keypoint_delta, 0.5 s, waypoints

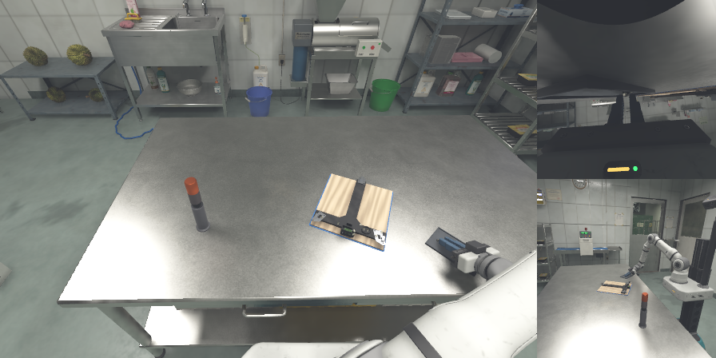R 566 712 463, -20 47 86, -97 0 -23, 10. Base. Head 0 43. Camera 731, 0 69 73, 100 0 0

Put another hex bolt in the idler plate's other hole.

R500504500496500499505500501 B500500500
